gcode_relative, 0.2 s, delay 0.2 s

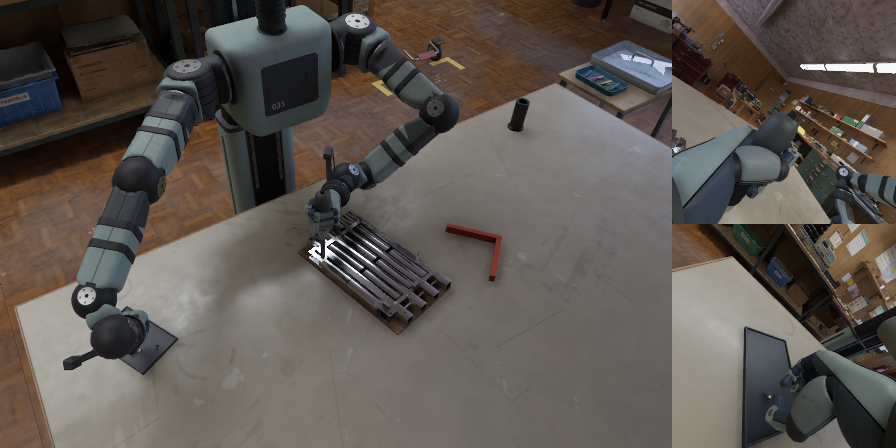R 423 -528 28, 0 0 -100, -94 33 0, 4, tips 14 27 90, 15 52 92, 5 36 62, -8 34 55. L 425 -150 181, 1 -99 10, -100 -2 -8, 0, tips 31 -55 86, 16 -28 62, 5 -27 61, -7 -24 56. Base. Camera 1101 -506 939, -59 38 -71, 54 84 1

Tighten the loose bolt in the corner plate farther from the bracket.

T1 G91 G1 X0.0 Y0.0 Z0.0 A0.0 B0.0 C0.0 S4.3
T2 G91 G1 X0.2 Y0.0 Z-0.5
